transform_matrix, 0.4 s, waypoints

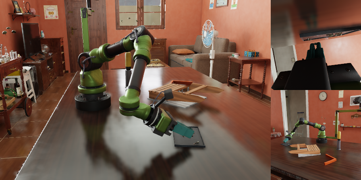R 326 -433 37, 87 3 -49, -4 100 -1, 6. Camera 73 -1130 382, 11 96 -27, 99 -12 -2
matrix: -0.487 -0.040 0.872 0.326 -0.024 0.999 0.032 -0.433 -0.873 -0.006 -0.488 0.037; gripper: 0.006

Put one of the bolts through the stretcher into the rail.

matrix: -0.721 -0.179 0.669 0.399 -0.229 0.973 0.014 -0.298 -0.654 -0.143 -0.743 0.094; gripper: 0.000
